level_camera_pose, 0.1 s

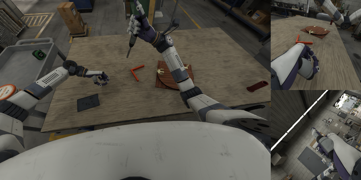R -27 181 416, -69 -38 -62, -54 -31 78, 0, tips 68 94 79, 22 37 68, 6 32 60, -11 29 58, -27 37 69. L -196 512 330, 50 69 -53, -79 11 -61, 0, tips 17 -40 106, 19 -54 108, 6 -44 66, -10 -41 59, -21 -41 53. Base. Camera 608, 0 87 50, 100 0 0
R493545354431462438446469578000t500500500i500500500m500500500r500500500l500500500 L451628332550569447421511439000t500500500i500500500m500500500r500500500l500500500 B500500500

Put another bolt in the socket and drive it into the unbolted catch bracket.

Rt496502500i500501496m499504496r499503496l500501497 L460627341567551446434507425000t500497498i501504498l500501501
